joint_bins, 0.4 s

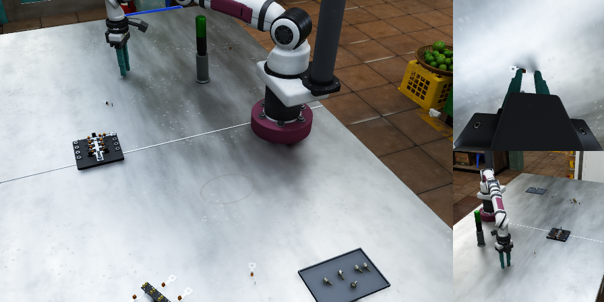R joints 52 76 34 -24 83 -45, 347 -452 20, 0 0 -100, -52 -86 0, 23. Camera 518 875 728, -29 -72 -63, -93 37 0

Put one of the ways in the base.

113 92 190 141 94 99 56
